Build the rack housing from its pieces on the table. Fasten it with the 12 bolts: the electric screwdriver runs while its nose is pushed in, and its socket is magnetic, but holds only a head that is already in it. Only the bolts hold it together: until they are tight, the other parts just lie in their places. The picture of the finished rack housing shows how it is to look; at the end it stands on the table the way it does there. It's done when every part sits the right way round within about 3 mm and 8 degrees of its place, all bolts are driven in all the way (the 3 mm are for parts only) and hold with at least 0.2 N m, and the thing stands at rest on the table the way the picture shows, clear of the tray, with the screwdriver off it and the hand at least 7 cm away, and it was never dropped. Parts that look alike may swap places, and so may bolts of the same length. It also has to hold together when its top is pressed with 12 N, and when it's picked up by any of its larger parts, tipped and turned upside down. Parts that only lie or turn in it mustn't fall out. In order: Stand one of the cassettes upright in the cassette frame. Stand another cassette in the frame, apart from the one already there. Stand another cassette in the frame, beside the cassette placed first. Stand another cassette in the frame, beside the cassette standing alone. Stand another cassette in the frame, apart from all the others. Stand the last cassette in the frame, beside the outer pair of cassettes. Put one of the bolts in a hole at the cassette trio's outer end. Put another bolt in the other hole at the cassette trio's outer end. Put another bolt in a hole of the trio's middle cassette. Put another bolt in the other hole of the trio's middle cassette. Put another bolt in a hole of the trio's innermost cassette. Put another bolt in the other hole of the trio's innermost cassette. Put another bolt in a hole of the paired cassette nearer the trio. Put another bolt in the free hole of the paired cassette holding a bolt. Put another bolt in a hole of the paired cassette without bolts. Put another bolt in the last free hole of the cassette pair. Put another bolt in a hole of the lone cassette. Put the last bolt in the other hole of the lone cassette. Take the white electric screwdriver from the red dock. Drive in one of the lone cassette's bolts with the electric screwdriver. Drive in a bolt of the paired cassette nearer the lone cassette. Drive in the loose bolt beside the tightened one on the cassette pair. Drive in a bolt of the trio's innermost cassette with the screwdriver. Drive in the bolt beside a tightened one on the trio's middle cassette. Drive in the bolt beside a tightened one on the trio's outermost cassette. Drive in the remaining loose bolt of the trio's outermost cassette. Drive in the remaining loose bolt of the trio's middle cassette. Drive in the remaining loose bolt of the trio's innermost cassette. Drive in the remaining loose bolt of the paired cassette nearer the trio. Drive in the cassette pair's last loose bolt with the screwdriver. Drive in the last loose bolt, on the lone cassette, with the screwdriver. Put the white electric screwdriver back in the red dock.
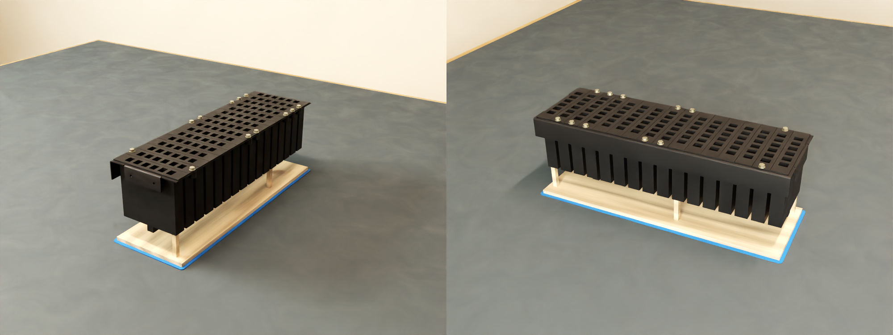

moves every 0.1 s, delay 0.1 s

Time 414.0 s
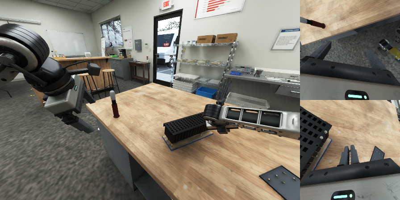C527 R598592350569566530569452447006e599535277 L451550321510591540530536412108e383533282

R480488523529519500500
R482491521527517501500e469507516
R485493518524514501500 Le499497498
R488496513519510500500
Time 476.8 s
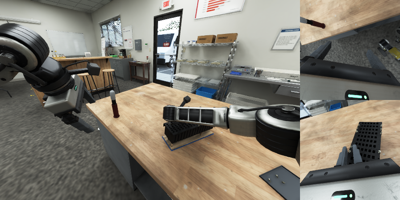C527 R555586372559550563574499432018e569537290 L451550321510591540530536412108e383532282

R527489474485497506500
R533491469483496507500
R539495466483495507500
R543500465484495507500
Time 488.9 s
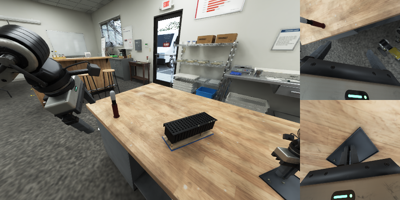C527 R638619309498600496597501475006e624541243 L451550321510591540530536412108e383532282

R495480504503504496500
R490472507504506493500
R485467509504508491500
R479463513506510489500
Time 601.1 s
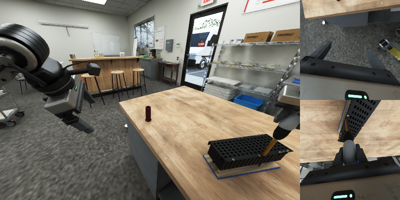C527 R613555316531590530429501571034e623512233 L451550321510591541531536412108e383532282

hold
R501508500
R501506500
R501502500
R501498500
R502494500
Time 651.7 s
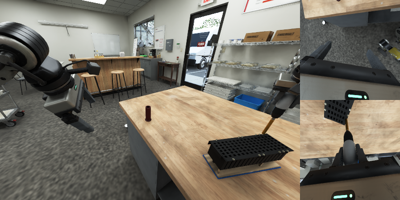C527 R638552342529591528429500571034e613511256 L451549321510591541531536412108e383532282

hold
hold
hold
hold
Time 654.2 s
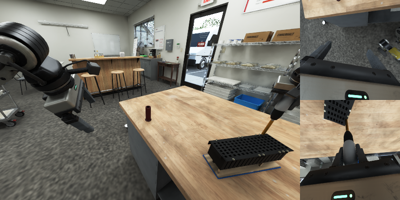C527 R637554342531590530430501571034e614512254 L451549321510591541531536412108e383532282

R500507500
hold
hold
R501507500
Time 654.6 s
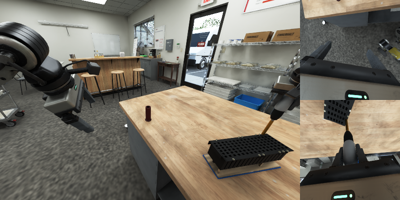C527 R637554342531590530430501571034e614512254 L451549321510591541531536412108e383532282

hold
hold
hold
hold
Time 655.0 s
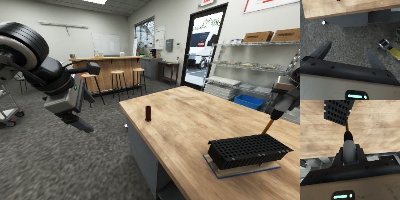C527 R637554342531590529430501571034e614512254 L451549321510591541531536412108e383532282

R500507500
hold
R501507500
hold
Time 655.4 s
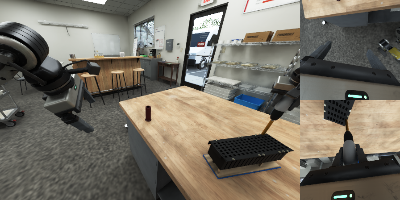C527 R637554342531590529430501571034e614512254 L451549321510591541531536412108e383532282

R500507500
hold
R501507500500500501500
hold
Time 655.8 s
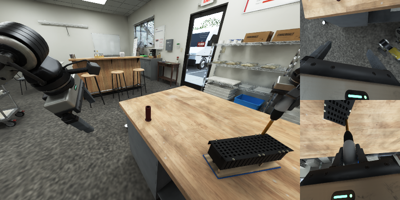C527 R637554342531590530430501571034e614512254 L451549321510591541531536412108e383532282

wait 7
R500506500
R500503500
R500500501
R500496501499500501500
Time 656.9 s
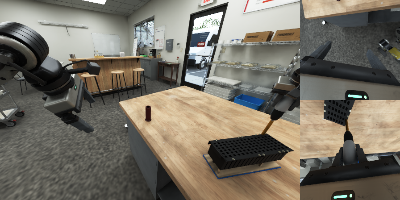C527 R637554342531590530430500571034e614512253 L451549321510591541531536412108e383532282

R501492502499500502500
R502488503498500503500
R501485504497500504500
R501490505496500505500
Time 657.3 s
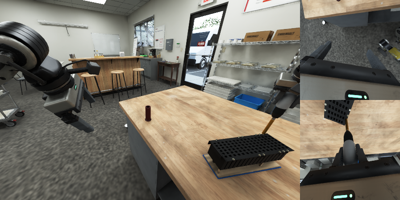C527 R638551342528592528430500571034e612511256 L451549321510591541531536412108e383532282

R502494506495500506500
R500497506496500506500
R498499504497500504500
R499500502
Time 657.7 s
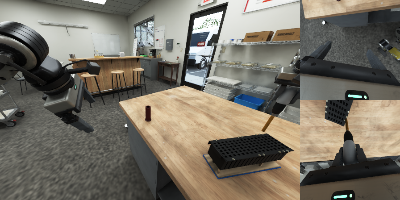C527 R638548345520595522429498571034e605512266 L451549321510591541531536412108e383532282

R500500501
hold
hold
R500499500500500501500
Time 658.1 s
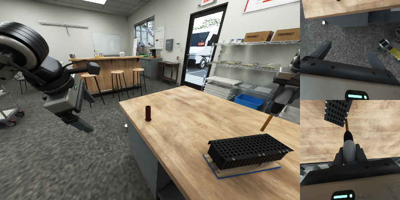C527 R638549345519596521430498571034e603513268 L451549321510591541531536412108e383532282

hold
hold
hold
R500499499
hold
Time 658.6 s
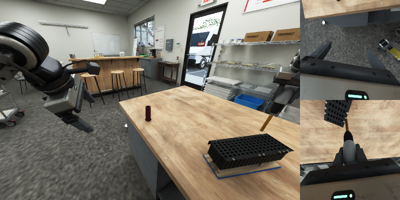C527 R638549345518596521430498571034e602513269 L451549321510591541531536412108e383532282

hold
hold
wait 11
R500500499
R500501497501500499500
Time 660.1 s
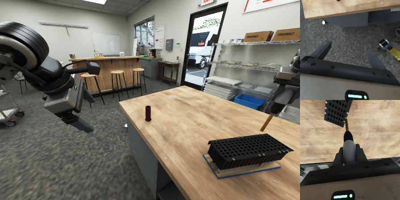C527 R638549345518596521430498571034e602513269 L451549321510591541531536412108e383532282

R499503496502501499500
R499504497
R499504499
R499503500
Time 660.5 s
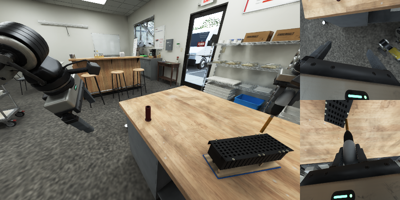C527 R638550344519596522430497571034e606513264 L451549321510591541531536412108e383532282

R500503499
R500503499
R499503499
R499502500
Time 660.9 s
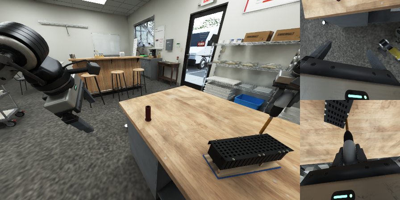C527 R638552344519596522430497572034e607513264 L451549321510591541531536412108e383532282

R500501499
R500501499
R500501499
R500501500
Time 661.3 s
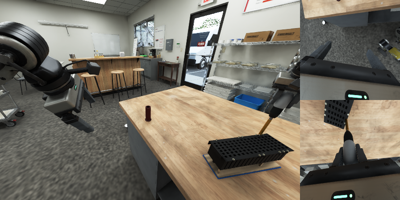C527 R638553344519596522430497572034e608514263 L451549321510591541531536412108e383532282

R500501500
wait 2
R500502500
hold
R499502500
hold
R499503500
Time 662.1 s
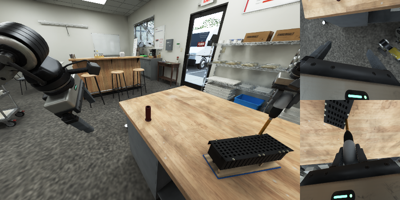C527 R638553344519596523430497571034e608514263 L451549321510591541531536412108e383532282

R499503499500500500500
R498502499500500499500
R496502497501500498500
R494502496502500496500e510493484
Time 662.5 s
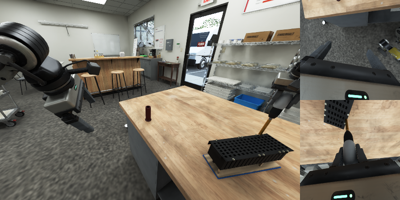C527 R637553344520595523430497571034e609513262 L451549321510591541531536412108e383532282

R493502494503500495500
R493503494503500495500
R494505495502500495500
R495505496501500497500
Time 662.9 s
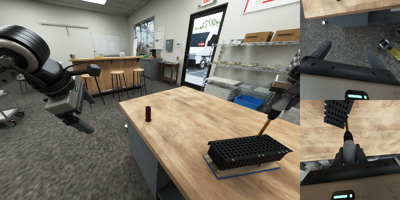C527 R634554342527592528430499571034e613512255 L451550321510591541531536412108e383533282

R497506497501500498500
R499507498
R501507499
R501507500
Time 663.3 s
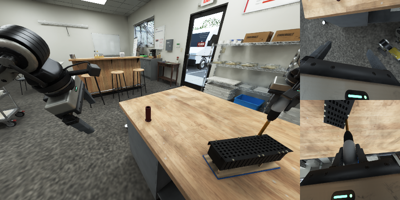C527 R633554341531590530430500571034e615511252 L451550321510591541531536412108e383533282

R501507500
hold
hold
hold
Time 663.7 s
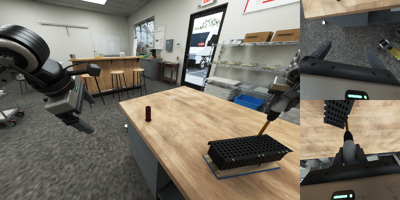C527 R633555341530590530430500571034e615511252 L451550321510591541531536412108e383533282

hold
R500507500
hold
hold
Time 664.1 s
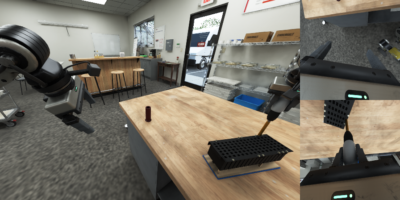C527 R633555341531590530430500571034e615511252 L451550321510591541531536412108e383533282

hold
R501507500
hold
R501507501
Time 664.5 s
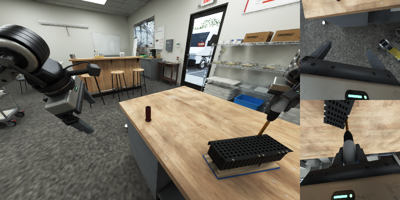C527 R633555341531590530430500571034e615511252 L451550321510591541531536412108e383533282

hold
hold
hold
hold
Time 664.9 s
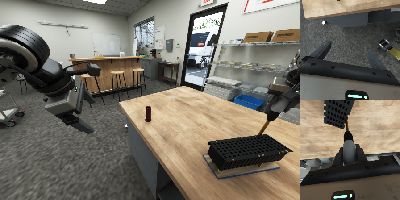C527 R633555341531590530430500571034e615511253 L451550321510591541531536412108e383533282

R500507500
hold
R501507500
R501507500
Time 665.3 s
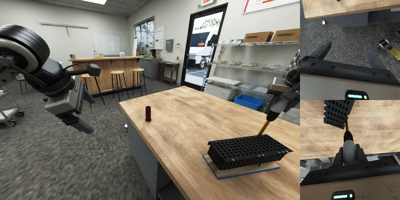C527 R633555341531590530430500571034e615511252 L451550321510591541531536412108e383533282

hold
hold
hold
hold
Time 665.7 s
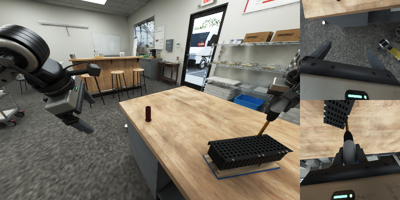C527 R633555341531590530429500571034e615512252 L451550321510591541531536412108e383533282

hold
hold
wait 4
R501505500
R501504500
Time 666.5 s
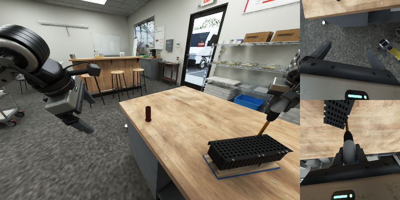C527 R633555341531590530430500571034e615512252 L451550321510591541531536412108e383533282

R501500500
R500497500
R499493501499500499500
R496489501498500498500
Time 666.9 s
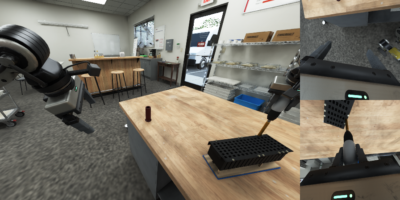C527 R633554341530591530430500571034e615511252 L451550321510591541531536412108e383532282

R491484502498500497500
R486486502498500496500
R484491503498500495500
R483495503498500495500
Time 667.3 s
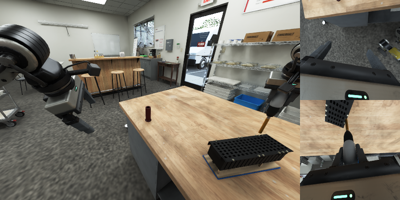C527 R629549341535590527430506571034e612509255 L451550321510591541531536412108e383532282

R486497502498500496500
R491499501
R495500500499500499500
R498500500
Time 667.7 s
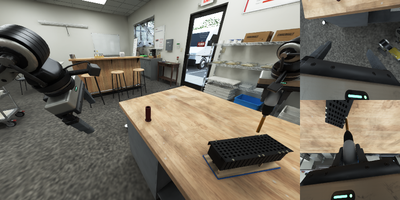C527 R624549342539589525431511571034e609507257 L451550321510591541531536412108e383532282

hold
hold
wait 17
R500500499501500500500
R499503499
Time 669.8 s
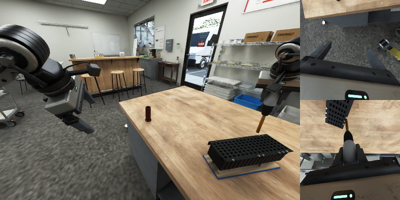C527 R623549342539589524431511571034e609507257 L451550321510591541531536412108e383532282

R499504498502500500500
R500505499
R500504499
R500504499
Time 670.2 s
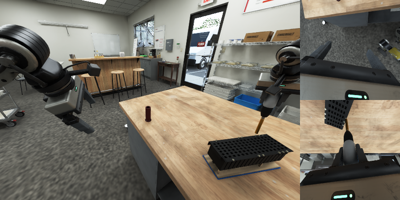C527 R623550342539588526431510571034e610507256 L451550321510591541531536412108e383533282

R500504499
R500503500
R500503500
R500503500
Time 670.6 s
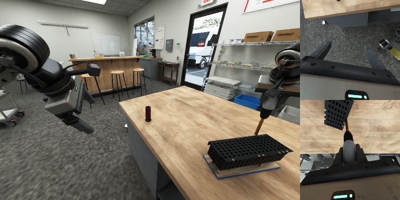C527 R623552342539588526431510571034e611508256 L451550321510591541531536412108e383532282

R501503499
Re498498499
R501504500
hold
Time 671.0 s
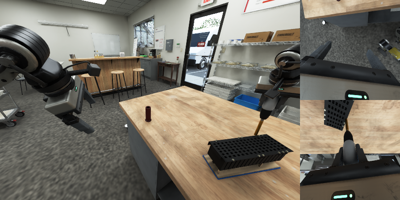C527 R624553342539588527431509571034e611507255 L451550321510591541531536412108e383532282

hold
hold
R501504500
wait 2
R502505499
hold
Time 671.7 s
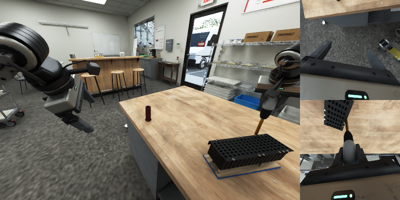C527 R624553342539588526431510571034e611507256 L451549321510591541531536412108e383532282

hold
hold
R501505499499500502500
R503505499500500504500
